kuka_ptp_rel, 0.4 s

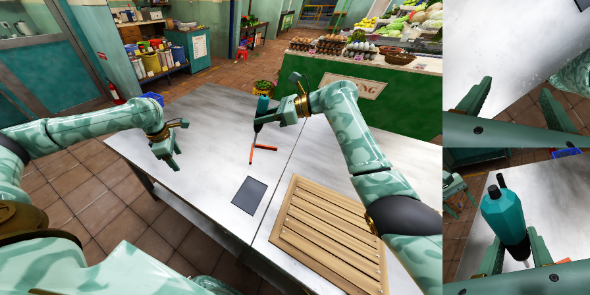R joints 72 1 -34 60 107 -93 -23, 612 80 266, 2 85 -53, 100 -3 -1, 34. L joints 54 74 -51 121 110 -96 12, 421 322 136, 10 -18 -98, -87 -50 0, 72. Torso joints 284. Base. Head 23 46. Camera 162 32 561, 64 27 -71, 39 -92 0

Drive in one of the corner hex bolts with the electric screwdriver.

R: PTP_REL {A1 0.10, A2 -0.24, A3 -0.18, A4 -0.03, A5 -0.28, A6 0.15, A7 0.17}
R: GRIP(23.9)
L: PTP_REL {A1 -0.34, A2 0.44, A3 0.14, A4 -0.10, A5 -0.02, A6 0.61, A7 -0.72}
SET_base({forward -24.8, left -81.1, turn_left -7.46})
